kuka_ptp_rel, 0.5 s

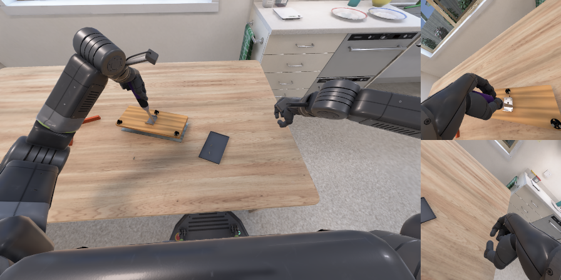R joints 110 73 -112 128 55 -62 65, 440 -287 143, 0 1 -100, 100 0 0, 2, tips 18 34 107, 18 60 108, 7 43 74, -10 40 66, -21 39 60. L joints 65 37 -41 105 39 -106 51, 540 224 199, -6 2 -100, -97 -22 5, 8, tips 29 -38 121, 23 -59 123, 7 -63 124, -11 -43 56, -22 -42 51. Torso joints 246. Base. Head -3 53. Camera 104 -7 561, 54 -3 -84, -6 -100 0

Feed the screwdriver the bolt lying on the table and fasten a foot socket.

R: GRIP(2.7)
L: PTP_REL {A1 -0.12, A2 0.08, A3 0.01, A4 -0.06, A5 -0.04, A6 0.19, A7 -0.07}
L: GRIP(0.0)
L: SET_thumb({thumb_x 12.5, thumb_y -1.9, thumb_z -0.8})
L: SET_index({index_x -0.3, index_y -2.4, index_z 0.7})
